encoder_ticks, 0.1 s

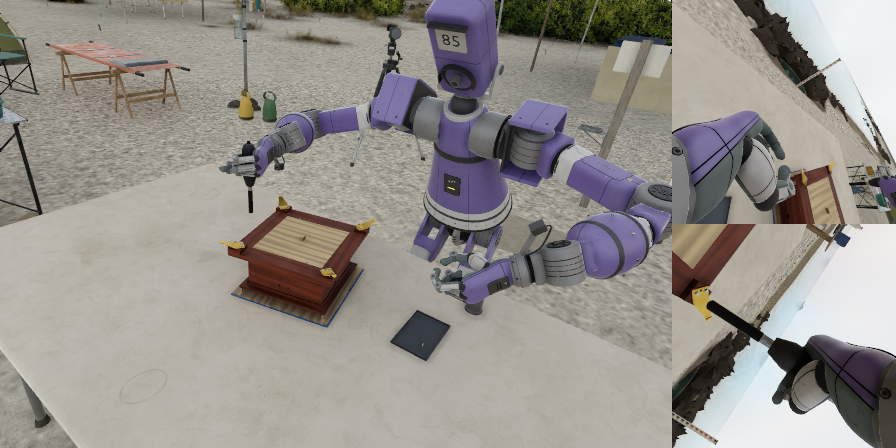R joints 50 70 -22 119 13 -34 -28, 604 -356 339, 84 -53 -9, 53 85 -5, 0, tips 12 51 117, 20 32 117, 7 41 72, -10 38 69. L joints 100 73 -83 99 145 -37 34, 525 184 284, -13 -98 -17, -90 5 43, 3, tips 17 -34 107, 18 -60 108, 6 -43 74, -10 -40 66. Torso joints 424. Base. Camera 1230 440 763, -71 -51 -49, -62 78 7
2619,2846,1792,3399,2192,1659,1729,0,12,51,117,20,32,117,7,41,72,-10,38,69,3184,2876,1099,3174,3700,1627,2430,3,17,-34,107,18,-60,108,6,-43,74,-10,-40,66,424,0,0,2048

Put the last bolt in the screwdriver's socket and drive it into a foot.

2622,2848,1790,3400,2199,1657,1728,0,29,69,108,22,22,110,7,41,69,-10,39,65,3180,2876,1102,3173,3703,1625,2422,3,17,-34,107,18,-60,108,7,-43,74,-10,-40,66,424,0,0,2048
